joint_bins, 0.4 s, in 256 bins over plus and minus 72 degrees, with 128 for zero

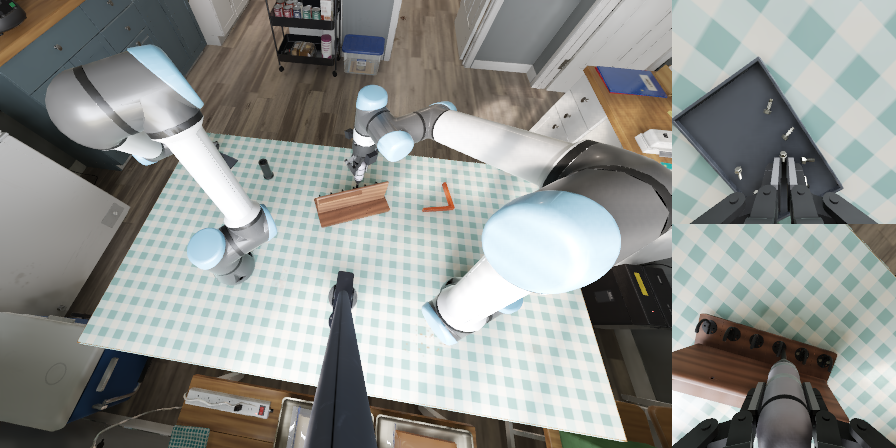R joints 34 12 102 114 90 -6, 440 -1 183, 2 1 -100, 65 -76 0, 35. L joints -44 20 119 142 90 -5, 524 684 29, 4 3 -100, -63 78 0, 5. Camera -100 9 842, 42 6 -91, 15 -99 0

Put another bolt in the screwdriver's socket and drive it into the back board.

128 128 128 128 128 128 79 128 128 128 128 128 128 1
